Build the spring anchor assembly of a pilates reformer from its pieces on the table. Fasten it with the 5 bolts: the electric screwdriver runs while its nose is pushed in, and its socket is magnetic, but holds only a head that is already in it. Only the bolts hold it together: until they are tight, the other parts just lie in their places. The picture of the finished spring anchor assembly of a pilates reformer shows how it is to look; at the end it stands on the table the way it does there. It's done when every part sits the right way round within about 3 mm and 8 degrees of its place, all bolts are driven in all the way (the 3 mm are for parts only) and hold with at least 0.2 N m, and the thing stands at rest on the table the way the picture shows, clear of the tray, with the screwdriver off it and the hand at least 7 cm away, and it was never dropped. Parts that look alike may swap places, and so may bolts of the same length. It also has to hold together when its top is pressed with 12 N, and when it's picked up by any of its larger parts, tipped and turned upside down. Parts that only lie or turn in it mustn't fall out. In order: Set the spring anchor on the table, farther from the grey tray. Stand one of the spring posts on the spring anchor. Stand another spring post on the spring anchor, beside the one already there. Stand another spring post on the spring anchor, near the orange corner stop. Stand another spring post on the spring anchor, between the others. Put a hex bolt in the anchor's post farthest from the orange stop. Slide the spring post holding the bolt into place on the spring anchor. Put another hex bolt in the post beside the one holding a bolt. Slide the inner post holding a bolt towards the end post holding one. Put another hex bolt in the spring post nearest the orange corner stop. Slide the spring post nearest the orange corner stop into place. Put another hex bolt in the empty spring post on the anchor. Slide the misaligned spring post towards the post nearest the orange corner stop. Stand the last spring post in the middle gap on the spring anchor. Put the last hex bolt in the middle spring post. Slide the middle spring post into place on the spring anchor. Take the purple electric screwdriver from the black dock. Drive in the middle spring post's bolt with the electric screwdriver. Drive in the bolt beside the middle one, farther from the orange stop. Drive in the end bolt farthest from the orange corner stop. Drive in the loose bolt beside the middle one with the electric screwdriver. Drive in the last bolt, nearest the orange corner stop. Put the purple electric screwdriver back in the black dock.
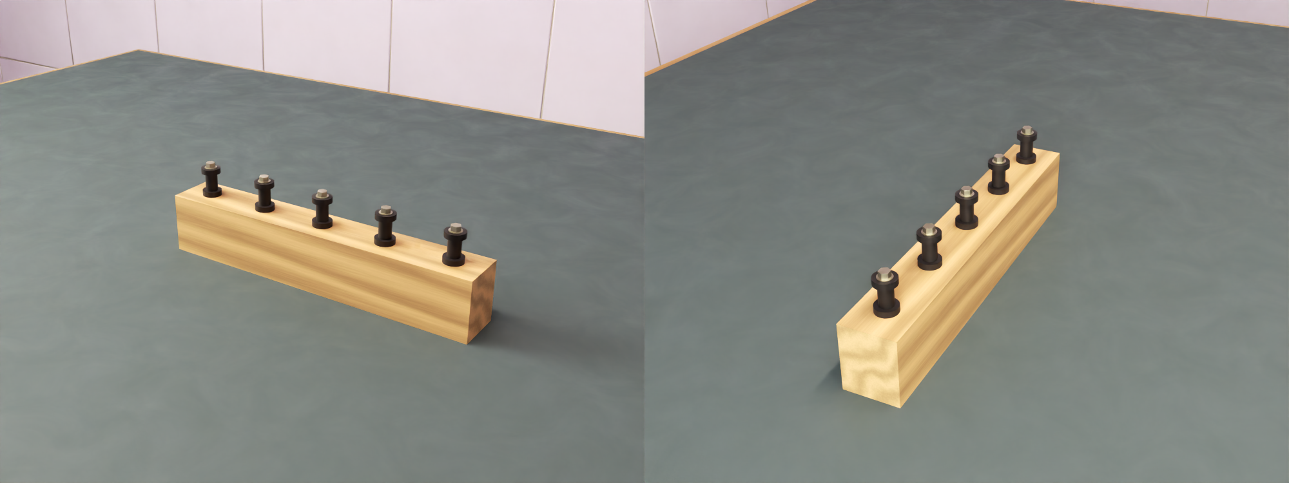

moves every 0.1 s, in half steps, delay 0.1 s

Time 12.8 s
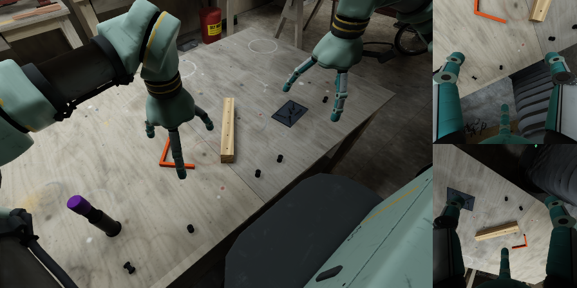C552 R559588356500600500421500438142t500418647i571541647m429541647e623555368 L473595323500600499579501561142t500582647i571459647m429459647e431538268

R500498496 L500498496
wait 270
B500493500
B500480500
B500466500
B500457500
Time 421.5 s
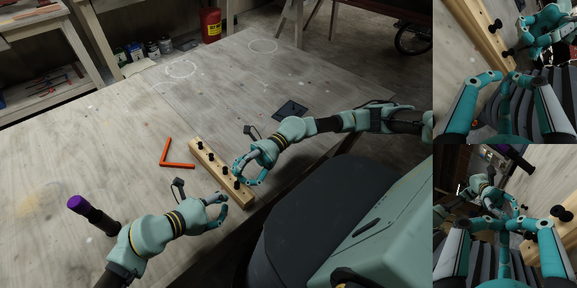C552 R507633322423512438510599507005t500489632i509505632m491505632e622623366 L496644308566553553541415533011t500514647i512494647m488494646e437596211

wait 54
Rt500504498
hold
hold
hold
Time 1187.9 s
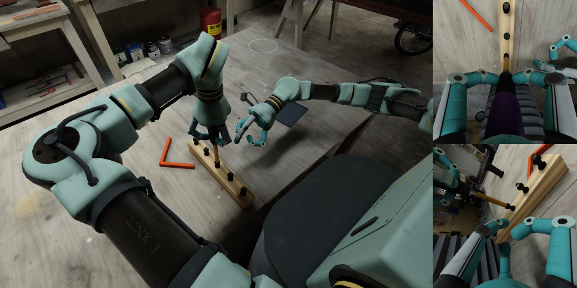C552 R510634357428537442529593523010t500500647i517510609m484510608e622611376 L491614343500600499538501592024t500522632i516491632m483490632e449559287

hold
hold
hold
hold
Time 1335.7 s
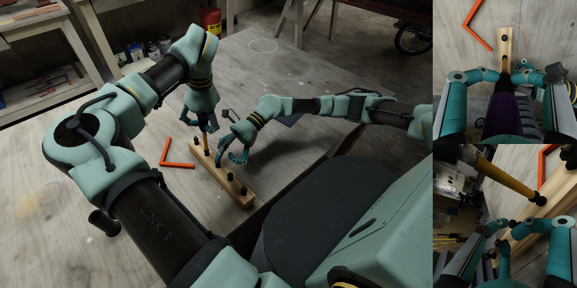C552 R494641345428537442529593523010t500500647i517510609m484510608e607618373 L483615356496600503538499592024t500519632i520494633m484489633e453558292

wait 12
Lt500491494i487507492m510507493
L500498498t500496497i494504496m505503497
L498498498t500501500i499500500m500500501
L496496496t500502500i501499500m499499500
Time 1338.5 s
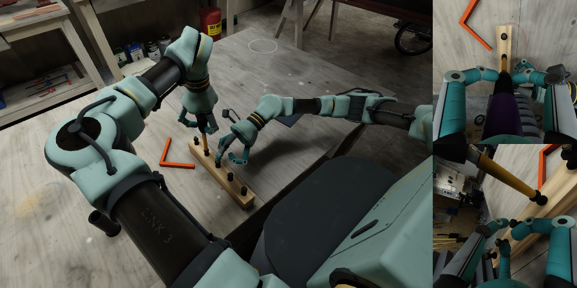C552 R495640344427537442529593524010t500500647i517510609m484510608e607618373 L483616356500600501538499593028t500521632i522493633m482488633e453560292

Lt500499500i498500500
hold
Lm500500501
hold
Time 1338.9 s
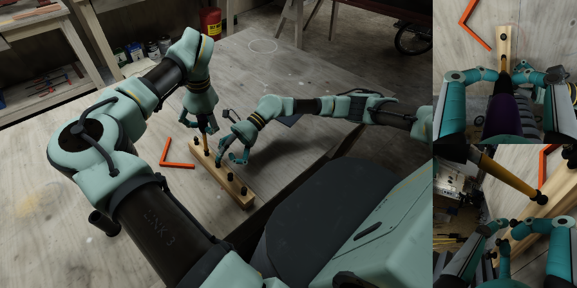C552 R495640344427537442529593524010t500500647i517510609m484510608e607618373 L483617356499600502538498593027t500521632i522493633m482488633e453560292

Li498501500
L498550494
hold
Li498501500
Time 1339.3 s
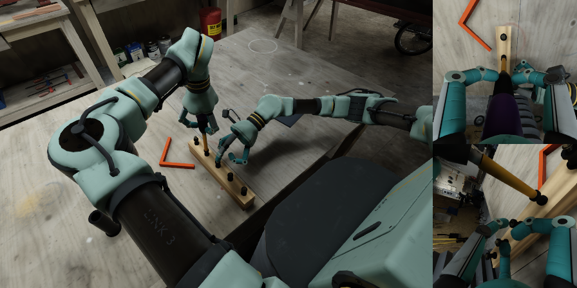C552 R495640344427537442529593524010t500500647i517510609m484510608e607618373 L483617356500600502538498593028t500521632i522493633m482488634e453560292

Lm501501499
hold
hold
hold
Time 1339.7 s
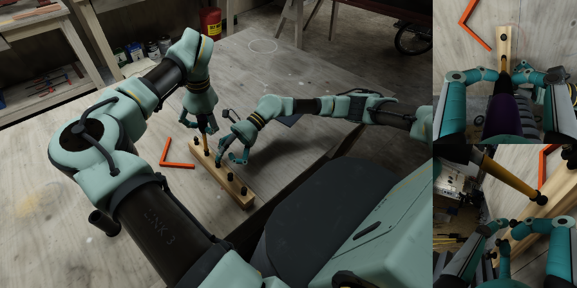C552 R495640344427537442529593524010t500500647i517510609m484510608e607618373 L483617356500600502537499593027t500521632i522493634m482488633e453560292

hold
Li497501499
hold
hold
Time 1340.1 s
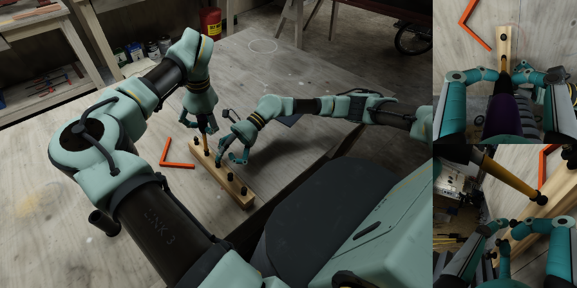C552 R495640344427537442529593524010t500500647i517510609m484510608e607618373 L483617356500600502538499593027t500521632i522493634m482488633e453560292

hold
hold
hold
Li497501498m501500499
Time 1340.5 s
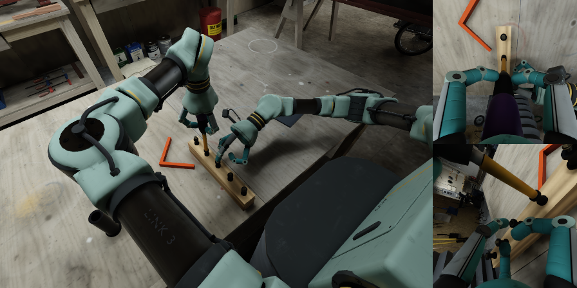C552 R495640344427537442529593524010t500500647i517510609m484510608e607618373 L483617356499600502538499593027t500521632i521493633m482488633e453560292

hold
hold
hold
Lm501501499
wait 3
L498542494i497500498
L498528494
R498500500 L498514496
R498500500 L498500496
R498502500 L500490496t500499500i493499497m503503498
R500504500 L500490494t500495498i489501495m508506495
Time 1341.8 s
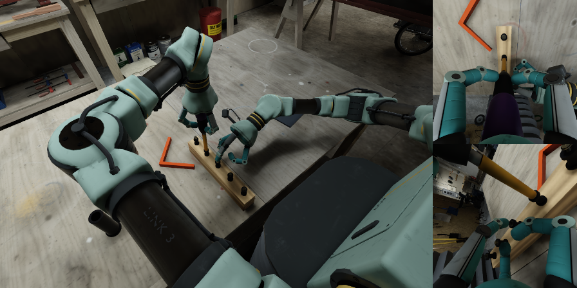C552 R494641345428537442529593523010t500500647i517510609m484510608e607618373 L483617356500600501538499593027t500521632i521493633m482488633e453560292

R502506498 Lt500492496i485504492m512508492
R502508498 L502494494t500492495i485505491m513508491
R502508498 Lm512507492
Li486505491
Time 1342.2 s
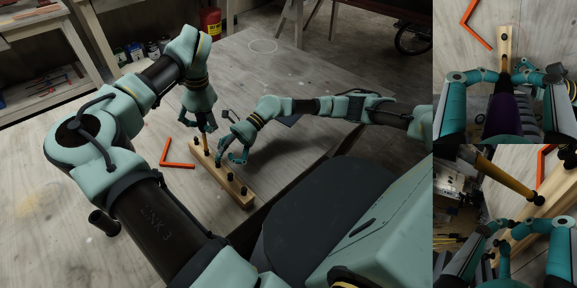C552 R494642345428537442529593523010t500500647i517510609m484510608e607618373 L483616356500600501538500592024t500519632i520492633m483490632e453559292

hold
Rt500502499
hold
Rt500503498 Lm512506492
Li486506491
Rt500504498
hold
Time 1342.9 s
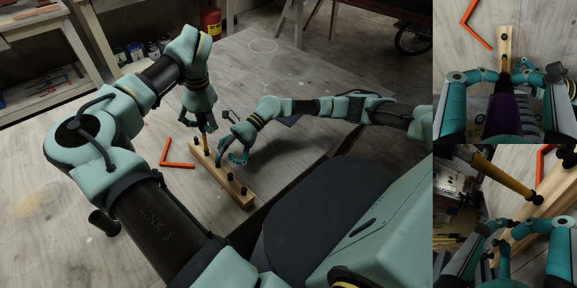C552 R494642345427537442529593523010t500499647i517510609m484510608e607619373 L483616356500600501538499592024t500519632i520493633m484490632e453559292

hold
Rt500505498
hold
hold
Rt500505497
hold
Rt500505497
hold
Rt500505497
Rt500506497
hold
Li487506491
hold
Lt500492495i487507491m512505492
hold
hold
hold
Rt500506496
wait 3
Rt500506497 L500492496
L500484496
L500472496
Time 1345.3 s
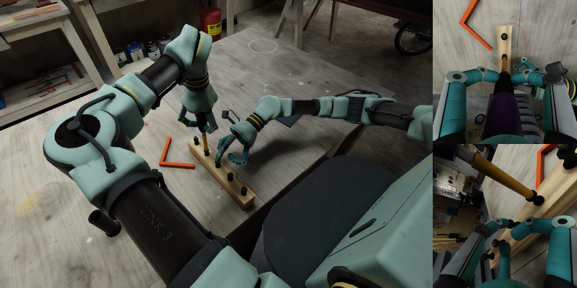C552 R494642345427537442529593523010t500500647i517510609m484510608e607619373 L483616356500600500538500592024t500519632i520493633m484489632e453559292

R502500496 L496462502
R502494496 L484460515
R502490496 L469468535
R500490496t500506497 L454480556
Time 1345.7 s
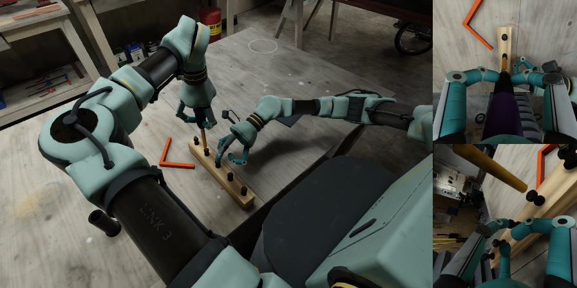C552 R494642345427537442529593523010t500501646i517510609m484510608e607618373 L482611357500600500538500592024t500519632i520493633m484489632e453556292

R500490496 L450490562
Rt500503499 L458496553
Rt500501500 L471498535
L485498517
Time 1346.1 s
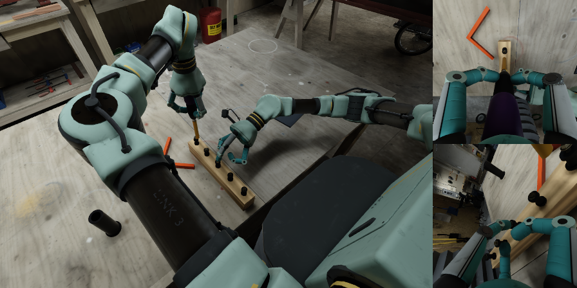C552 R494641345428537442529593523013t500505645i517510609m484510608e607618373 L475610366501600500538500592024t500519632i520493633m484489632e458554297

Lm511506493
hold
Rt500499500
hold
Rt500496501
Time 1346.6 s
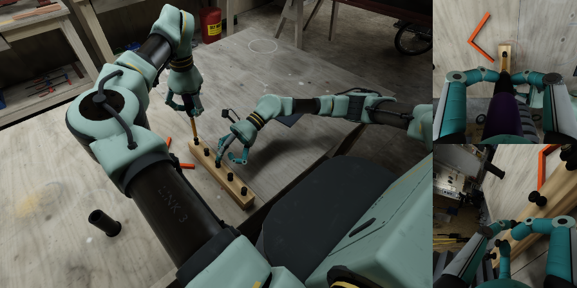C552 R494641345428537442529593523012t500504645i517510609m484510608e607618373 L473610368500600500538500592024t500519632i520493633m484489632e460554298

Rt500496502
hold
hold
hold
hold
hold
hold
hold
hold
hold
hold
hold
Li487507492
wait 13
Lt500492494
hold
hold
Lm512505493
hold
hold
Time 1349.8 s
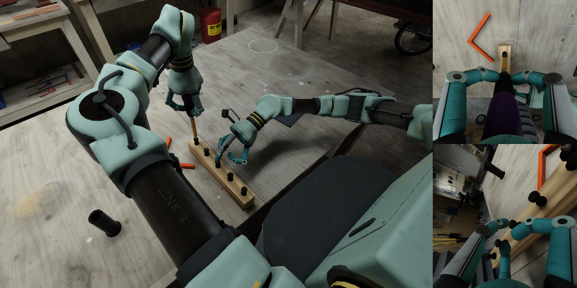C552 R494641345428537442529593523010t500500647i517510609m484510608e607618373 L473610368500600500538500592024t500519632i520493633m484489633e460554298

hold
hold
hold
hold
hold
hold
hold
hold
hold
hold
hold
hold
hold
hold
Li487508491
Lm511505493
hold
Li487507491
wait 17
Lm510506493
hold
hold
hold
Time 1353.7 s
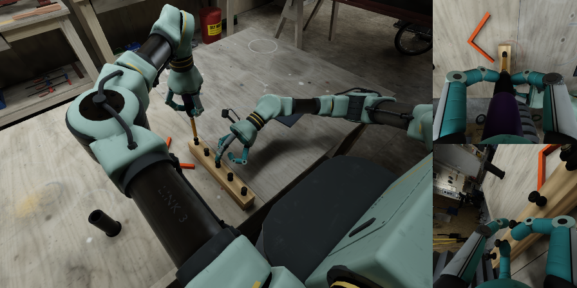C552 R494641345428537442529593523010t500500647i517510609m484510608e607618373 L473610368500600500538500592024t500519632i520493633m484489633e460554298

hold
hold
hold
hold
hold
hold
hold
hold
hold
hold
hold
hold
hold
hold
Lm510505493
hold
hold
hold
hold
hold
hold
hold
hold
hold
hold
hold
hold
hold
hold
hold
hold
hold
hold
Li487508491
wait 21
Lm510505494
hold
Lt500491494
hold
hold
hold
hold
hold
hold
hold
hold
hold
hold
Li486507491
hold
hold
hold
hold
hold
hold
hold
Li486508491
hold
hold
hold
hold
hold
hold
hold
hold
hold
hold
hold
L500496498
L500500500
L500504502
L500506504
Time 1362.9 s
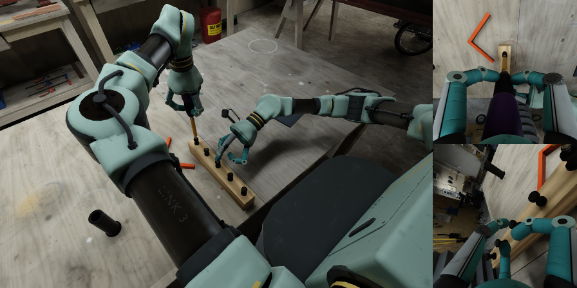C552 R494641345428537442529593523010t500500647i517510609m484510608e607618373 L473611368500600500538500592024t500519632i520493633m484489633e460554298

L500506504
L500508502
L502510498
L502514496
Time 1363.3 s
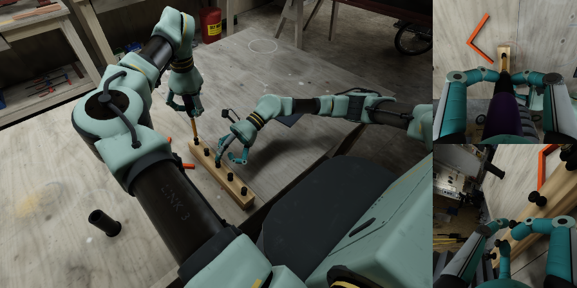C552 R494641345428537442529593523010t500500647i517510609m484510608e607618373 L473612369500600500538500592024t500519632i520493633m484489633e461555299

L500516494e500524504
L500516494
hold
Li487508491
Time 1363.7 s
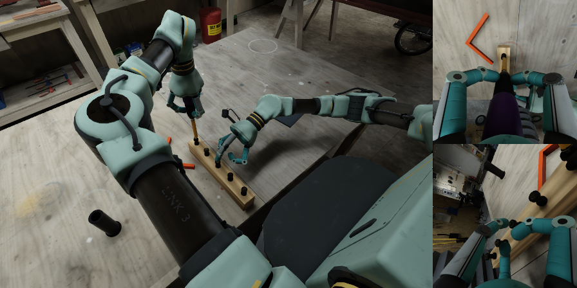C552 R494640344427537442529593523010t500500647i517510609m484510608e607618373 L474614369500600500538500592024t500519631i520493633m484489633e461557299

hold
Li488507492
Li487508491
hold
